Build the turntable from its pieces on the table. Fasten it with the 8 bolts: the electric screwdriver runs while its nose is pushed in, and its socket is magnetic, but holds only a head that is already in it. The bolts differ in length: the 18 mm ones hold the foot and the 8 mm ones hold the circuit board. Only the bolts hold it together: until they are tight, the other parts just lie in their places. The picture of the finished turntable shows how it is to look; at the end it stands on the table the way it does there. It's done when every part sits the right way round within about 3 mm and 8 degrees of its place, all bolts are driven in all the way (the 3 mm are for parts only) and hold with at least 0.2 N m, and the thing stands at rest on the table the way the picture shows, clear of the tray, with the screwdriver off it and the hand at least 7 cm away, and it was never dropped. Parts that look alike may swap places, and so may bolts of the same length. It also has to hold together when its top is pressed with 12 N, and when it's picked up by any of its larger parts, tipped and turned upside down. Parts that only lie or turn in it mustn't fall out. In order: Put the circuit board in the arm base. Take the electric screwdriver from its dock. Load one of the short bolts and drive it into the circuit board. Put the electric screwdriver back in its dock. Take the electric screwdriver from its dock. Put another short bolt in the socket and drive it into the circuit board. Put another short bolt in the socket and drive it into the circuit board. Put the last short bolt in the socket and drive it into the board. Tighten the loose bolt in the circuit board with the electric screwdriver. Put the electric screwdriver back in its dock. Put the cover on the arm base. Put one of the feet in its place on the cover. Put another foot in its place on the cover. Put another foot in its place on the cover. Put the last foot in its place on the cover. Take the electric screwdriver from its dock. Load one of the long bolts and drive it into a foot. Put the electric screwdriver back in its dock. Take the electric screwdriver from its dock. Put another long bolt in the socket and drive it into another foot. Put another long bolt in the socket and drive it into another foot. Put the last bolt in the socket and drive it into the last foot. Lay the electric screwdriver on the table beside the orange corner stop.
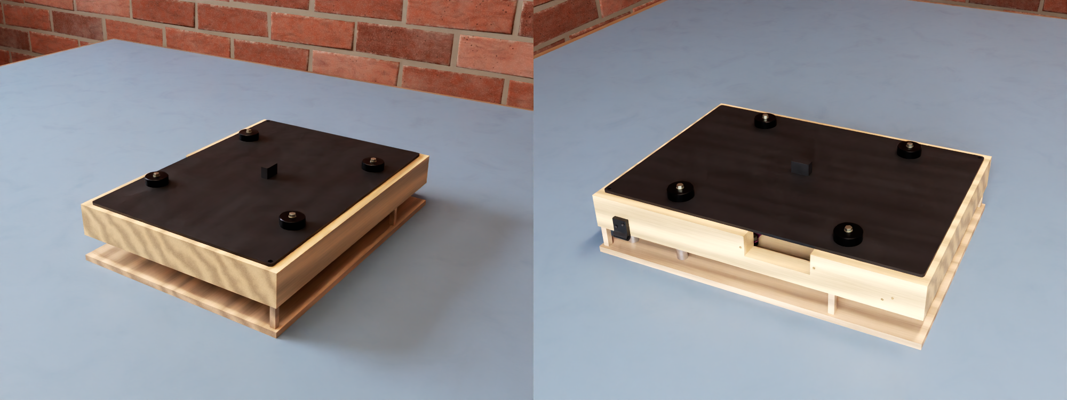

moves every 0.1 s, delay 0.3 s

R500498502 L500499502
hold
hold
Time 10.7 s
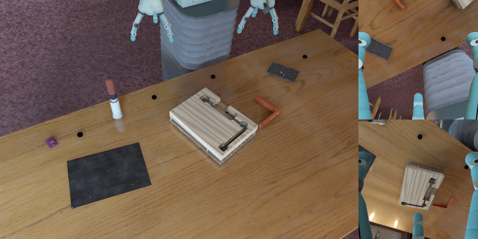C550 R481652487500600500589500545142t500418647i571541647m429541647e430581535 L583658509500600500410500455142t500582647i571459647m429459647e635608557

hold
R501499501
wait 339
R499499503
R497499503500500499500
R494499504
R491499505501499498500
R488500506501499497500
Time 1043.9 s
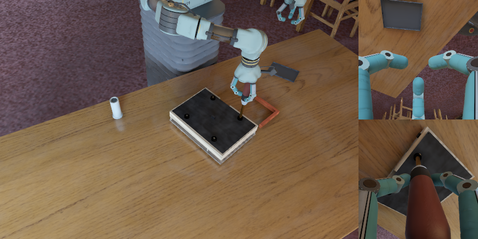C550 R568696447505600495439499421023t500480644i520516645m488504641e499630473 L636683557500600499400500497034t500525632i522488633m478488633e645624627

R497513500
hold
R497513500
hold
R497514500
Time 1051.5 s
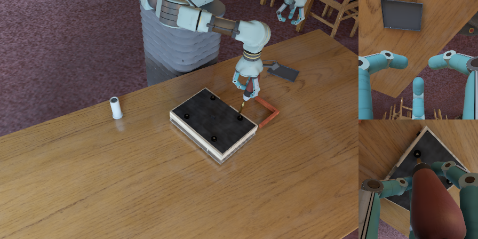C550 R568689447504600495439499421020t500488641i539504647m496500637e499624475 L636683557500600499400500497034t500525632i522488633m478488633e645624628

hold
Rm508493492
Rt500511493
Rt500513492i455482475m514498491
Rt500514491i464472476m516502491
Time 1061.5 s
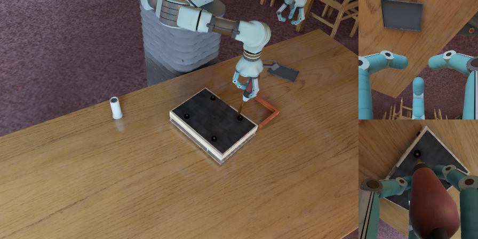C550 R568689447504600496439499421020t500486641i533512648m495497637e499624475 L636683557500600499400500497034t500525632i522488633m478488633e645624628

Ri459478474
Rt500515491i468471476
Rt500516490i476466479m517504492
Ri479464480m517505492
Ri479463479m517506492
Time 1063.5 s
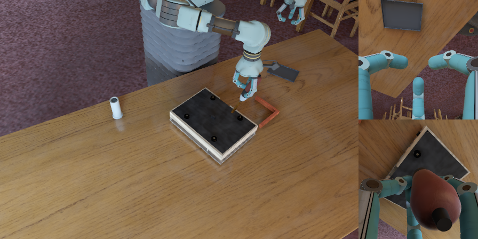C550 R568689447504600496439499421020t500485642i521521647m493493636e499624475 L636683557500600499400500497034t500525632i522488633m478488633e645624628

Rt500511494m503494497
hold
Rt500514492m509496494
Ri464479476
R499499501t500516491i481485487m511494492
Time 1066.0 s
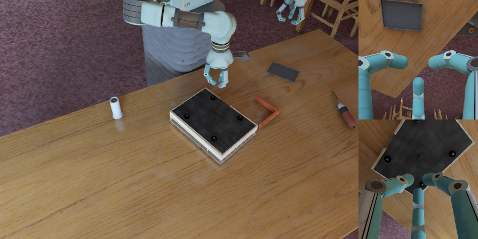C550 R540683451507600495439500421017t500484647i514508647m486508646e467619472 L636683557500600499400500497034t500525632i522488633m478488633e645624627

R449498509
R448498509500500499500
R448498509500500499500
R448499508
R449498508500500499500
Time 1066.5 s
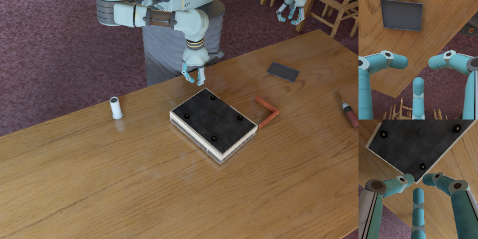C550 R519683454510599494439502421017t500484647i514508647m486508646e445622475 L636683557500600499400500497034t500525632i522488633m478488633e645624627

R449498508500500499500
R449498509500500498500
R449497509
R449497510499500499500
R449497510499500499500
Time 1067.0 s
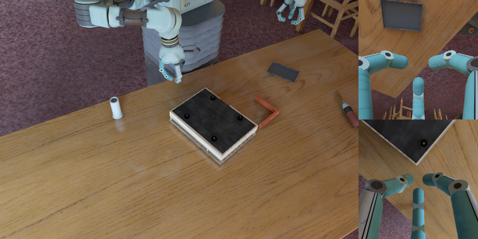C550 R501683457512599494439502421017t500484647i514508647m486508646e425628482 L636683557500600499400500497034t500525632i522488633m478488633e645624627

R450497510
R450497508500500499500
R450497508500500499500
R450497507500500499500
R450497508500500499500
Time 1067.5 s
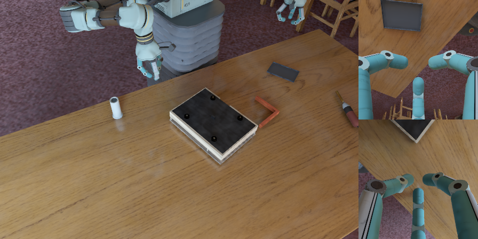C550 R478682461515599493439503421017t500484647i514508647m486508646e408640493 L636683557500600499400500497034t500525632i522488633m478488633e645624627

R450498508500500499500
R450499509
R449499509500500499500e481515531
R449498508
R450498508500500499500e480499535
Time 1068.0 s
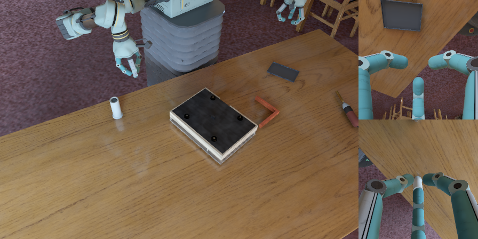C550 R458681463517598493440505421017t500484647i514508647m486508646e398655504 L636683557500600499400500497034t500525632i522488633m478488633e645624627

R455498507
R461498507e485492529
R472501505499500500500
R483504503e492495515
R493505502
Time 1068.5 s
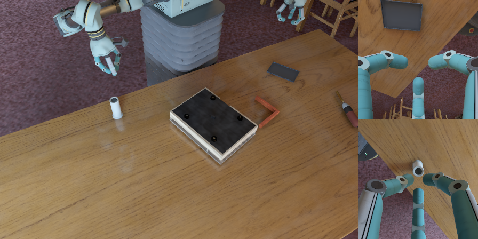C550 R438682466519598493440506421017t500484647i514508647m486508646e390660517 L636683557500600499400500497034t500525632i522488633m478488633e645624627

hold
hold
hold
R500499502
hold
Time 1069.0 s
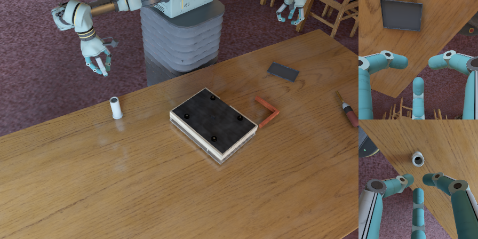C550 R431683467519598492440506420017t500484647i514508647m486508646e387658524 L636683557500600499400500497034t500525632i522488633m478488633e645625627

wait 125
Rt500493500i506504500m494503501
Rt500485500i513508500m487508501
Rt500478500i520511500m480511500
Rt500480500i519511500m481511500
hold
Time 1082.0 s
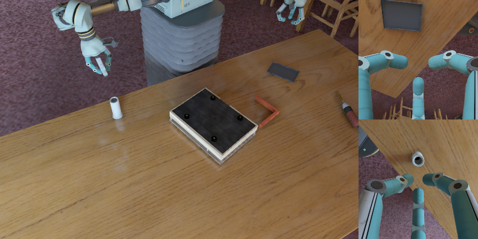C550 R431683467519598492440506420019t500482647i515509647m485509646e387658524 L636683557500600499400500497034t500525632i522488633m478488633e645625627

Ri506504500
hold
hold
hold
hold
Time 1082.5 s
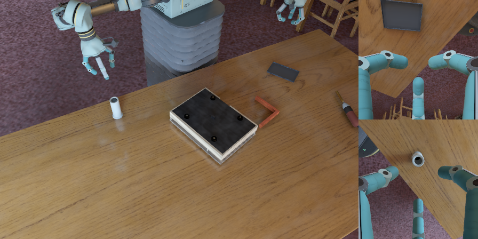C550 R431683467519598492440506420067t500458647i536521647m464521647e387658524 L636683557500600499400500497034t500525632i522488633m478488633e645625627

hold
hold
hold
hold
hold
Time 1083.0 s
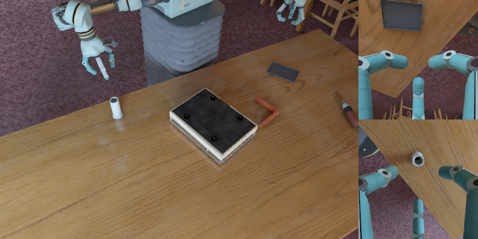C550 R431683467519598492440506420069t500457647i537521647m463521647e387658524 L636683557500600499400500497034t500525632i522488633m478488633e645625627

hold
hold
hold
hold
hold
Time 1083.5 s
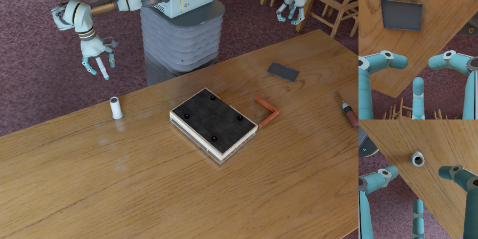C550 R431683467519598492440506420069t500457647i537521647m463521647e387658524 L636683557500600499400500497034t500525632i522488633m478488633e645625627

done
